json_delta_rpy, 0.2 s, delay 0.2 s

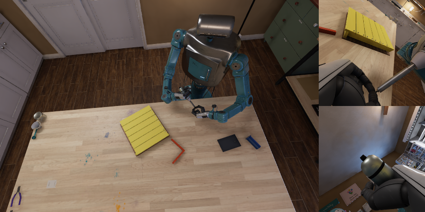R 382 71 267, -88 33 35, 46 77 44, 0, tips 35 64 103, 20 38 68, 6 37 67. L 417 151 108, -47 -82 -34, -85 32 41, 0, tips 18 -40 106, 19 -53 108, 7 -45 65. Base. Camera 955 301 1157, -32 -32 -89, -62 78 -6

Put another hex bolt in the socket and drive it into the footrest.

{"left": {"position": {"x": 0.6, "y": -0.6, "z": -0.7}, "rotation": {"roll": 1.0, "pitch": -5.1, "yaw": 6.7}, "index": {"index_x": 0.0, "index_y": 1.0, "index_z": -1.0}, "middle": {"middle_x": 0.0, "middle_y": 0.1, "middle_z": -1.5}}}
